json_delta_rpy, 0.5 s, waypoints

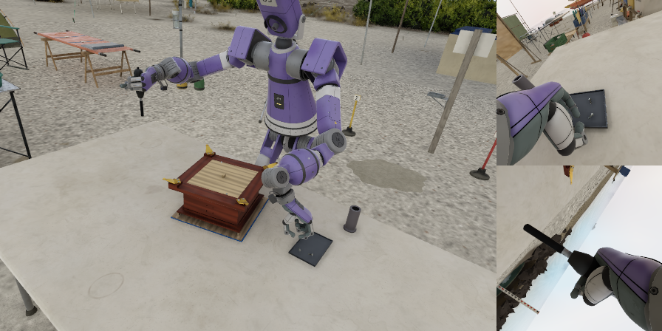R 604 -351 389, 84 -54 -11, 53 84 -7, 0, tips 12 51 118, 20 32 117, 7 41 72, -10 39 69. L 496 404 31, 16 4 -99, 49 -87 4, 3, tips 18 -34 106, 18 -60 108, 7 -44 74, -10 -40 66. Base. Camera 1281 745 763, -71 -51 -49, -61 79 7

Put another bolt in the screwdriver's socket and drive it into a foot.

{"right": {"position": {"x": -0.4, "y": 0.3, "z": 0.6}, "rotation": {"roll": 0.1, "pitch": 0.2, "yaw": 0.0}, "thumb": {"thumb_x": 16.7, "thumb_y": 18.9, "thumb_z": -11.2}, "index": {"index_x": 2.0, "index_y": -8.0, "index_z": -5.0}, "middle": {"middle_x": 0.2, "middle_y": 0.0, "middle_z": -3.3}, "ring": {"ring_x": 0.0, "ring_y": 0.6, "ring_z": -4.4}}, "left": {"position": {"x": 0.1, "y": 3.0, "z": -6.5}, "rotation": {"roll": 1.1, "pitch": 0.0, "yaw": 1.3}, "thumb": {"thumb_x": 0.0, "thumb_y": -0.2, "thumb_z": 0.3}, "index": {"index_x": 0.0, "index_y": 0.6, "index_z": -0.4}, "middle": {"middle_x": 0.0, "middle_y": 0.1, "middle_z": 0.0}, "ring": {"ring_x": 0.0, "ring_y": -0.2, "ring_z": -0.4}}, "base": {"forward": -0.1, "left": -0.1, "turn_left": 0.0}}
